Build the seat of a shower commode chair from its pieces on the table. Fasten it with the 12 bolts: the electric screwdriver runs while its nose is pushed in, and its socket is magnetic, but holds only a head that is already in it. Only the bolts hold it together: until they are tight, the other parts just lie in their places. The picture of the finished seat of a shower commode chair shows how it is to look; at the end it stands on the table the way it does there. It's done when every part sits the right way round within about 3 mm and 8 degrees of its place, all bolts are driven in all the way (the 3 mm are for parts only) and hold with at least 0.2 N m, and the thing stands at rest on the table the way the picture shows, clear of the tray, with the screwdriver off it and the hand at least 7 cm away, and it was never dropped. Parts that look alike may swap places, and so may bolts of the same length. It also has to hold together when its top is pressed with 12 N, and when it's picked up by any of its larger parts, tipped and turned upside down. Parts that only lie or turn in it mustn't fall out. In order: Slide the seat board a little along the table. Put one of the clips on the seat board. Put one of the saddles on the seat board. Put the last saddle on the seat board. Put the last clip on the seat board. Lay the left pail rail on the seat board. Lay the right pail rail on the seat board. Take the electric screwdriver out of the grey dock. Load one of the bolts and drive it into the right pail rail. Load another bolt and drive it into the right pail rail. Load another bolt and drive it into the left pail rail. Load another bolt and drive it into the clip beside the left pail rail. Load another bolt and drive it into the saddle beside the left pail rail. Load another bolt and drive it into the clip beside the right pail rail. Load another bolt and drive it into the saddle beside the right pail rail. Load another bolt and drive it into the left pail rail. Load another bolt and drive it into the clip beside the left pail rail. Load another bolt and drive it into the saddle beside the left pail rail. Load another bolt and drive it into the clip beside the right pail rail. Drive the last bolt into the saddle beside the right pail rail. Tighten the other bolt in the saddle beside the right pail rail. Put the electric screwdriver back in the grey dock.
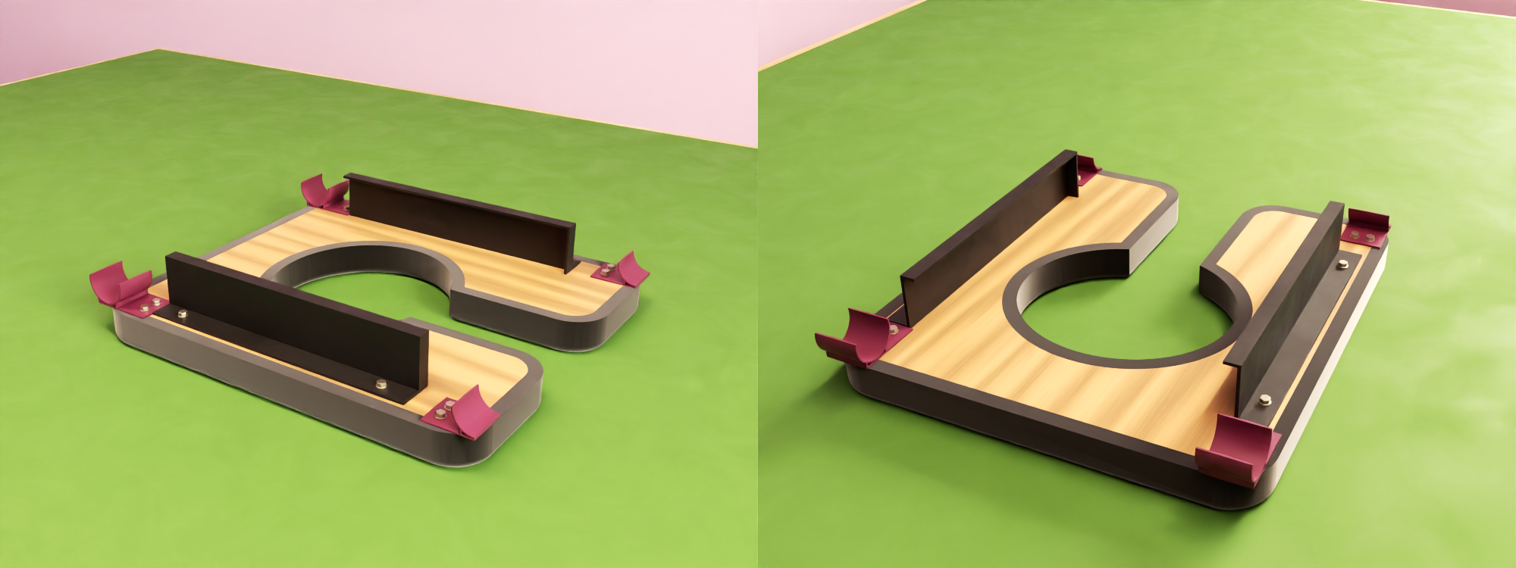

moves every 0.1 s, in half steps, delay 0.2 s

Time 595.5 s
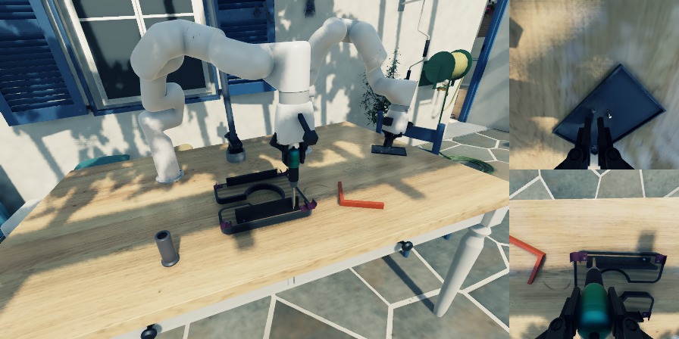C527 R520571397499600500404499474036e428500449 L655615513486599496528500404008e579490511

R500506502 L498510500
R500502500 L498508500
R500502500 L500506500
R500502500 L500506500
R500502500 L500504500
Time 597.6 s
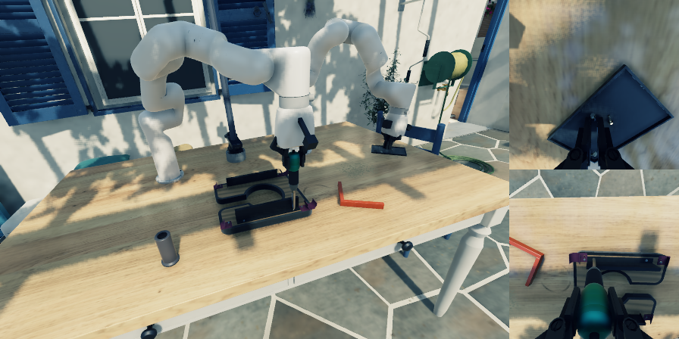C527 R520574397499600500404499474036e428501449 L654618513486599496529500404008e581491510

hold
hold
hold
hold
hold
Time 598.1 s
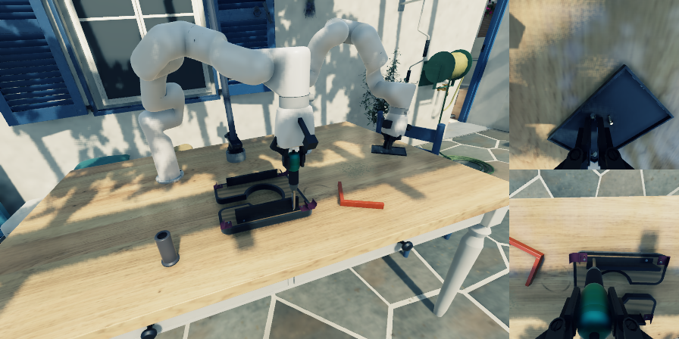C527 R520574397499600500404499474036e428501449 L654618513486599496529500404008e581491510

hold
hold
hold
hold
hold
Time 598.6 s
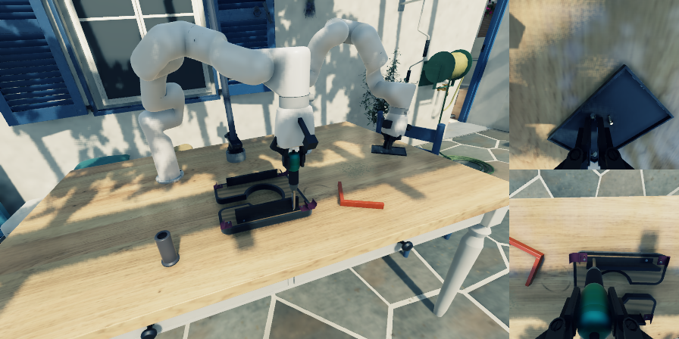C527 R520574397499600500404499474036e428501449 L654618513486599496529500404008e581491510

hold
hold
hold
hold
hold
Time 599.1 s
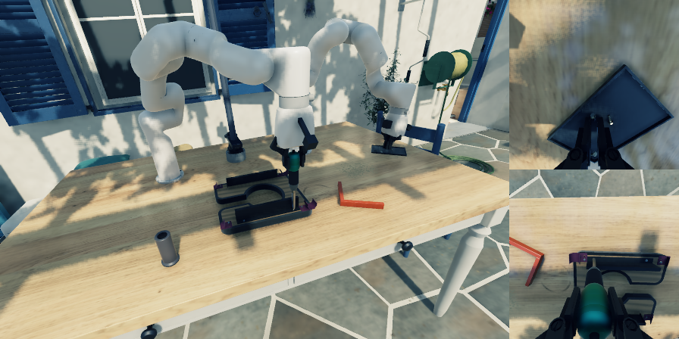C527 R520574397499600500404499474036e428501449 L654618513486599496529500404008e581491510

hold
L500502500500500500495
R500502500
R498504500
R498506500 L500502500500500500494
R498508502
R498512502
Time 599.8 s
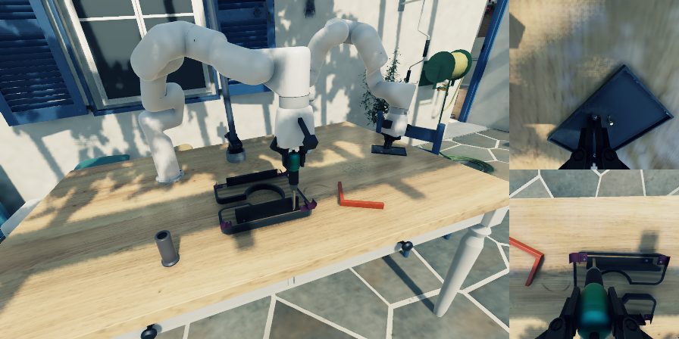C527 R520574397500600500404500474036e428500449 L654618513487599496529500404002e581491510

R498514502
hold
R496512502
R496514502
L500500500
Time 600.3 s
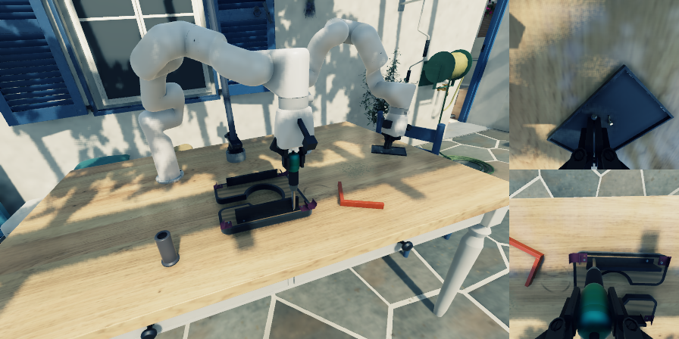C527 R520575397500600500404500474036e427500450 L654618513487599496529500404002e581491510

L500498500
L500492500
L496478498498502500500
R498516502 L489464491498508500500
L478448483496514502500
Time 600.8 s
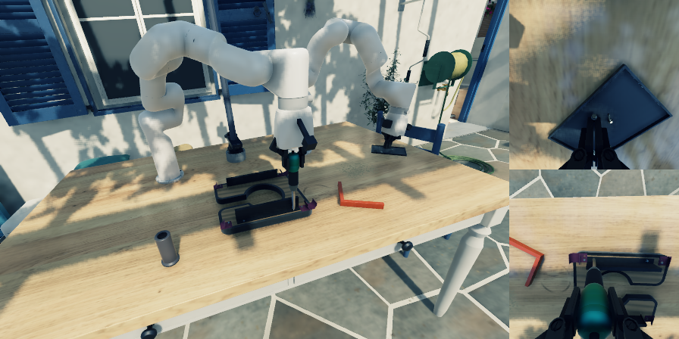C527 R520575397500600500404500474036e427500449 L654615513487599495528499404002e579490511

L466438476496522504500
L459432467494530503500
L453434455491536505500
R498514502 L450444440487544505500
R498516502 L449462430485548506500
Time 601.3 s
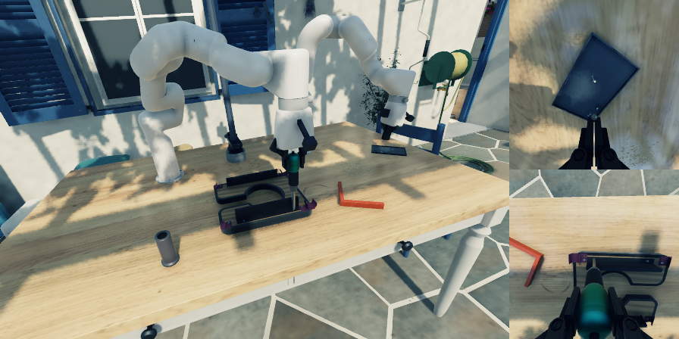C527 R520575397500600500404500474036e428500449 L645600505484599493506494400002e565484522

L451480416483554506500
L454488404481558504500
L448496406482558502500
L444498409480554502500
L437500415478550502500
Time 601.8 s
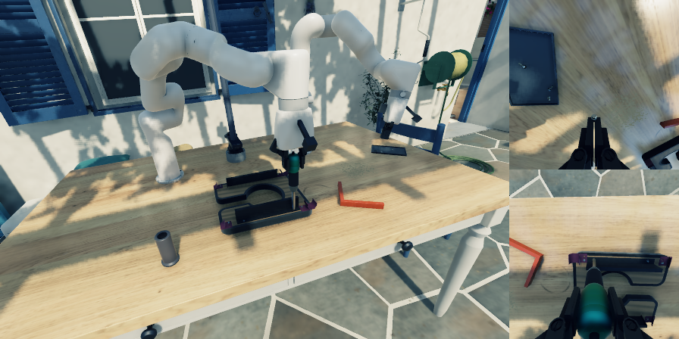C527 R520576397500600499404500474036e428500449 L631594483476596489458479412002e560482524

L433502416480548502500
L430500420480546500500
L428498422480544500500
L422500425480544500500
L419502431480542500500
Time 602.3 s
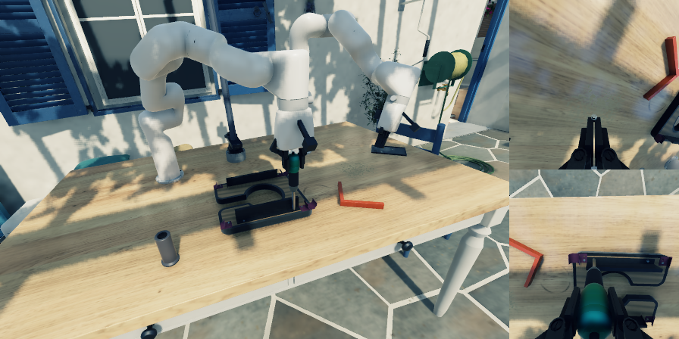C527 R520576397500600500404500474036e428500449 L613594460469594483424465445002e558482523

L418502439478542500500
L410500442478542498500
L407500451478540498500
L405498453476542497500
L402500457476542497500
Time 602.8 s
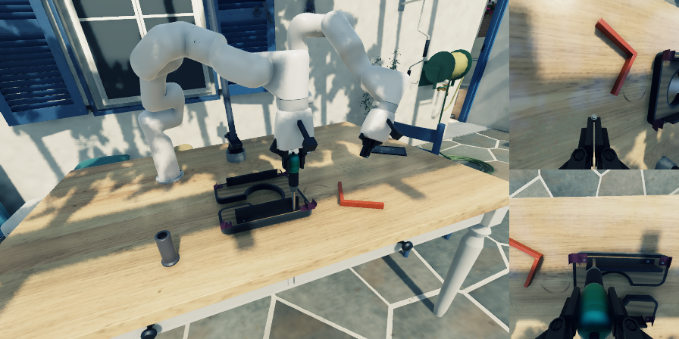C527 R520576397500600499404500474036e428500449 L590594443463591479410460486002e554482524

L402498461474542497500
L401498469472544495500
L394498474470548495500
R496512502 L395500482468550494500
L399502487466548494500
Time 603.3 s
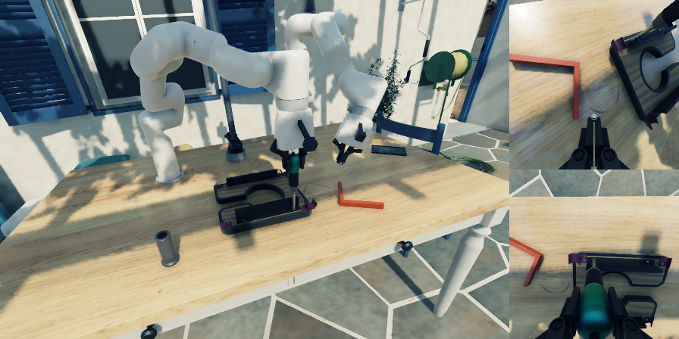C527 R520576397500600499404500473036e428500449 L560594433456586474414468539002e551481527

L395504482465548492500
L400510475467548492500
L413520470469544493500
L425528468471538493500
L449540472478524496500
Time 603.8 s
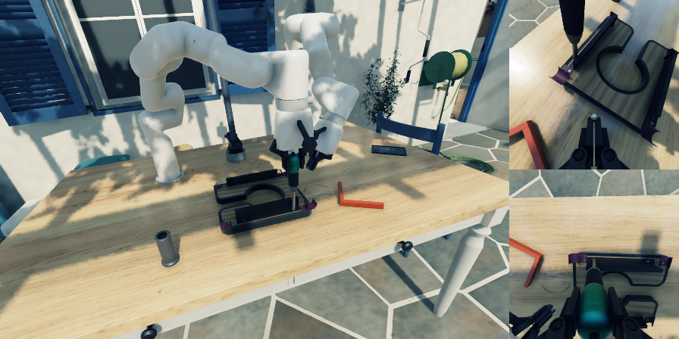C527 R520576397500600499404500473036e428500449 L534597427449581470439491579002e549482524

L466548478486516496500
L485552488492508499500
L494546495
L500538500
L500526500
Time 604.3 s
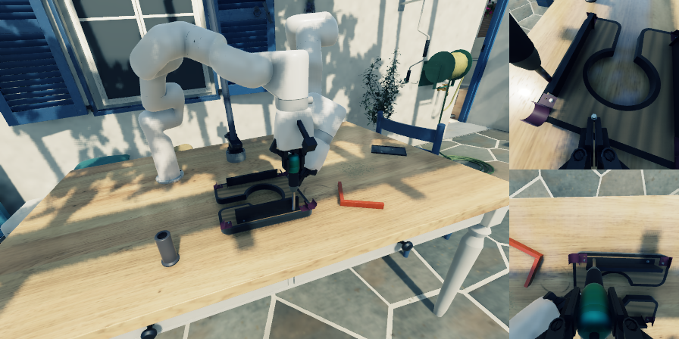C527 R520576397500600499404500473036e427500449 L527608423447578468448500585002e548484509

L502514500
L502506500
hold
hold
hold
hold
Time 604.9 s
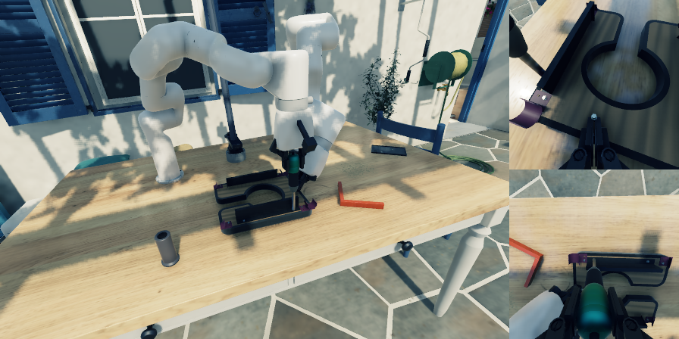C527 R520576397500600499404500474036e427500449 L527612423447578467448500585002e548485506

hold
hold
hold
R498510502502498502500
R498506500502496502500
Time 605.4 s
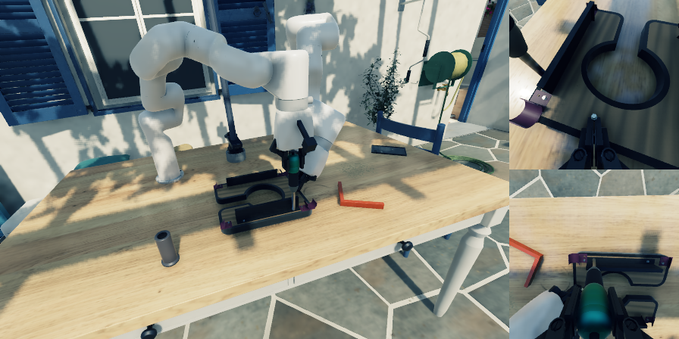C527 R520576397500600499404500474036e427500449 L527612423447578467448500585002e548485506

R500502500500496502500
R500498500500496502500
R500494500500496502500
R498490500500496500500
R500486500
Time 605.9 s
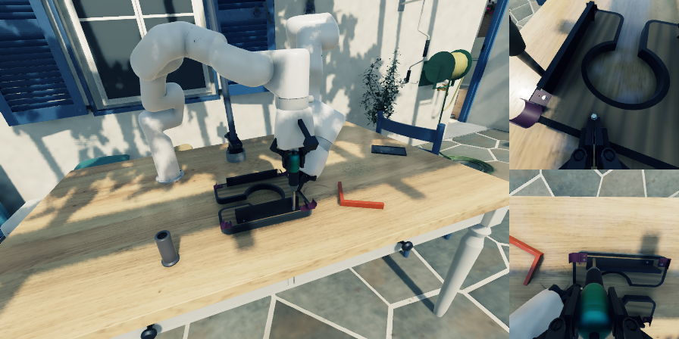C527 R520575397500600500405499470036e428500449 L527612423447578467448500585002e548485506

R500484500
R502488500
R500496500
hold
hold
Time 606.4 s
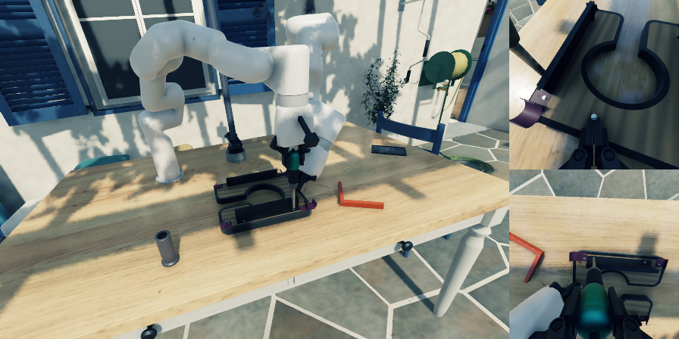C527 R520573397499600500405499469036e428500449 L527612423447578467448500585002e548485506

hold
hold
hold
hold
hold
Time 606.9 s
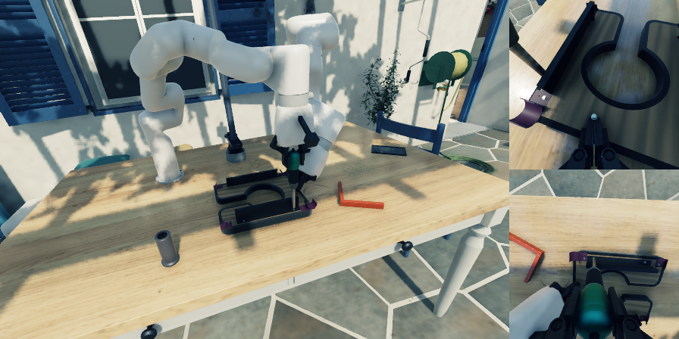C527 R520573397499600500405499469036e428500449 L527612423447578467448500585002e548485506

hold
hold
hold
hold
hold
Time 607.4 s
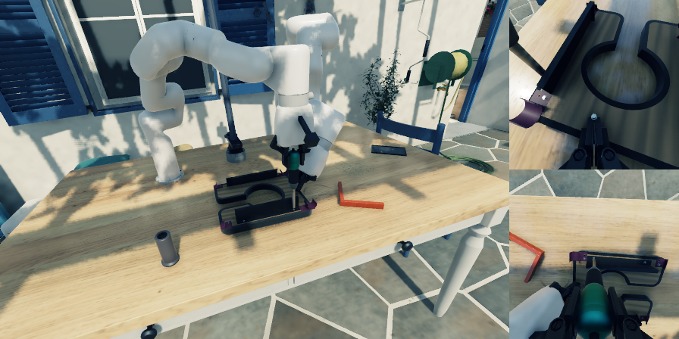C527 R520573397500600500405499469036e428500449 L527612423447578467448500585002e548485506

hold
hold
hold
hold
hold
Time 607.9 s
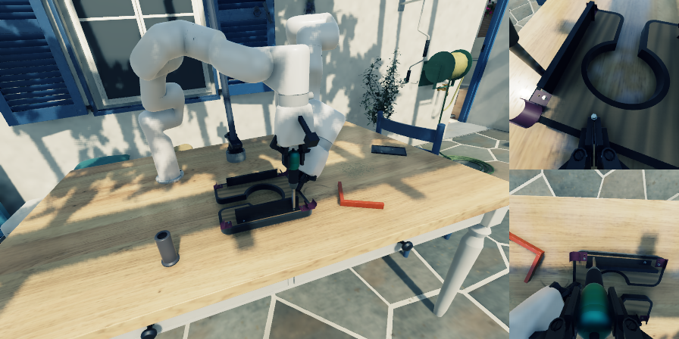C527 R520573397500600500405499469036e428500449 L527612423447578467448500585002e548485506

hold
hold
R500494500 L502502500
R500486498 L504496500
R502472496 L504484500500500502500
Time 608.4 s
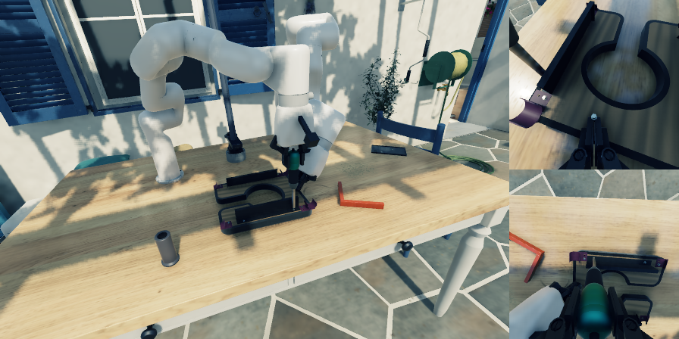C527 R520573397499600500405499469036e428500449 L527612423447578467448500585002e548485506

R503456494 L506462501495500508500
R504444496 L510448503490500515500
R508432503 L517444506485500527500
R510430517502502500500 L519452506480502534500
R514434538500506500500 L522464504478500538500
